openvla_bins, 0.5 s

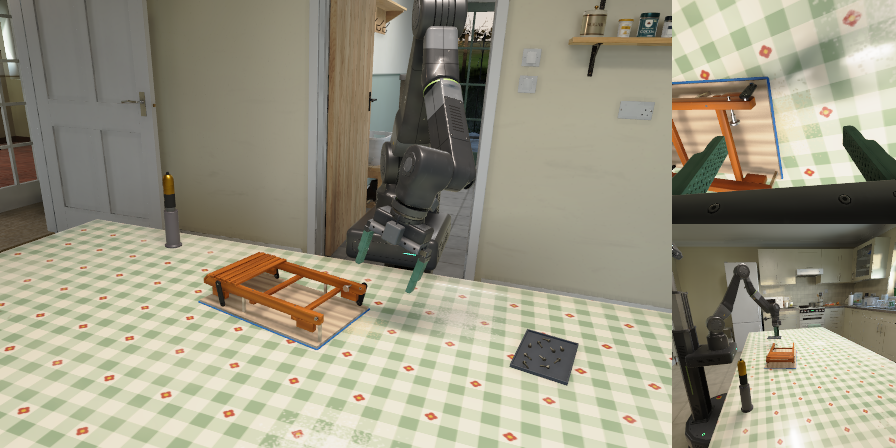R 99 95 963, -28 88 37, 79 44 -44, 110. Base. Camera 504, 3 -95 -31

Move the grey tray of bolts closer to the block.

210 148 103 119 131 111 255 128 128 128
